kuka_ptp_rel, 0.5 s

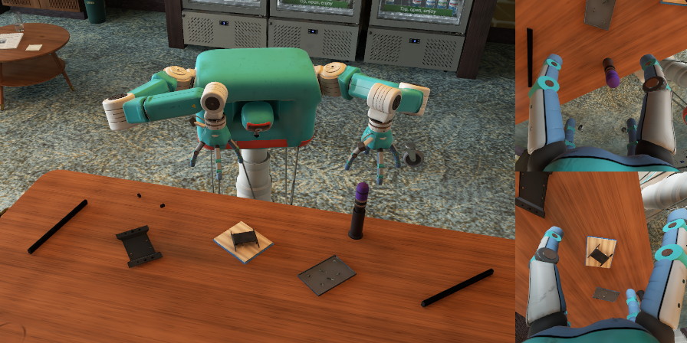R joints 92 50 -57 108 103 -104 -14, 408 -144 263, 0 -1 -100, -6 100 -1, 126, tips 0 -71 123, 96 0 109, 0 71 123, -96 0 109. L joints 87 59 -50 83 -85 114 -46, 513 297 301, 0 0 -100, 0 -100 0, 126, tips 0 73 123, 73 0 123, 0 -73 123, -73 0 123. Torso joints 374. Base. Camera 1707 -135 1156, -81 7 -58, 8 100 1

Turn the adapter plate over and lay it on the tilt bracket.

R: PTP_REL {A1 -11.44, A2 15.14, A3 -2.04, A4 7.33, A5 -5.08, A6 7.01, A7 -17.52}
R: GRIP(85.0)
R: SET_thumb({thumb_x 0.0, thumb_y 18.6, thumb_z 3.2})
R: SET_index({index_x -4.9, index_y 0.0, index_z 4.1})
R: SET_middle({middle_x 0.0, middle_y -28.4, middle_z 4.3})
R: SET_ring({ring_x 4.9, ring_y 0.0, ring_z 4.1})
L: PTP_REL {A1 -0.82, A2 -0.01, A3 -0.16, A4 0.41, A5 -0.26, A6 -0.64, A7 0.01}
SET_torso({t1 5.9})
